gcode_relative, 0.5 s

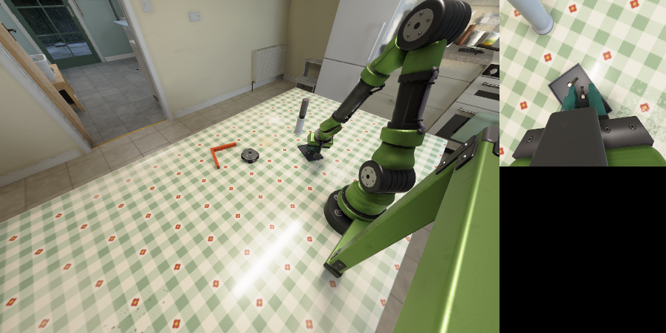R 276 -202 22, 29 -39 -87, -80 -60 0, 23. Camera 38 445 547, 50 -47 -73, -69 -73 0

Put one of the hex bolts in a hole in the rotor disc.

G91 G1 X0.1 Y0.2 Z0.8 A0.0 B0.0 C0.0 S0.2
